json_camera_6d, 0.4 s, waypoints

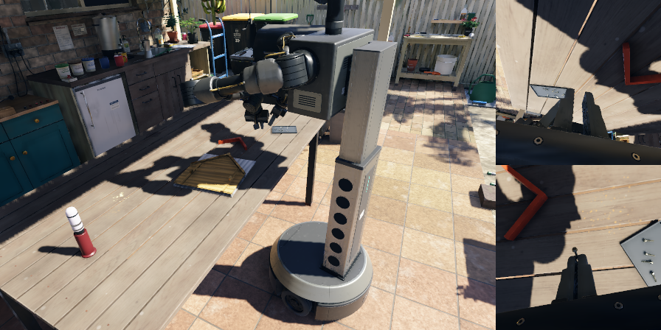R 126 -231 1664, -38 69 62, 38 -49 78, 2. L 61 -197 1531, 18 41 89, -96 -11 25, 13. Base. Camera 767, -4 -86 -51
{"right": {"position": [0.126, -0.231, 1.664], "rotation": [-0.840, -0.537, 0.075, 0.384, -0.492, 0.781], "gripper": 0.002}, "left": {"position": [0.061, -0.197, 1.531], "rotation": [-0.197, 0.906, -0.374, -0.963, -0.107, 0.248], "gripper": 0.013}, "base": [0.000, 0.000, 0.000]}

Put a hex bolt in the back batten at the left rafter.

{"right": {"position": [0.107, -0.220, 1.644], "rotation": [-0.853, -0.405, -0.329, -0.090, -0.507, 0.858], "gripper": 0.000}, "left": {"position": [0.064, -0.193, 1.547], "rotation": [-0.174, 0.913, -0.368, -0.969, -0.093, 0.229], "gripper": 0.013}, "base": [0.000, 0.000, 0.000]}
